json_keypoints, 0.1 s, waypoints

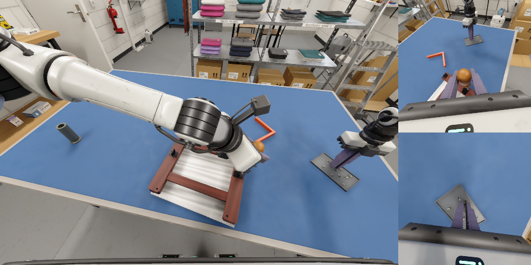R 439 -577 16, -5 1 -100, -27 -96 0, 8. L 371 -170 216, 25 -66 -71, -93 -36 1, 35. Base. Camera 149 -1 555, 66 0 -75, -1 -100 0
{"right": {"points": [445.3, -578.2, 135.4, 443.0, -563.4, 15.6, 435.6, -590.0, 15.6]}, "left": {"points": [341.4, -90.2, 301.1, 345.6, -179.4, 216.3, 396.9, -159.8, 216.0]}, "base": [0.0, 0.0, 0.000]}

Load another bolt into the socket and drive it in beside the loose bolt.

{"right": {"points": [444.7, -578.6, 135.3, 441.6, -566.8, 15.6, 436.2, -586.0, 15.5]}, "left": {"points": [341.6, -89.6, 299.6, 361.9, -173.1, 215.3, 380.6, -166.0, 215.1]}, "base": [0.0, 0.0, 0.001]}
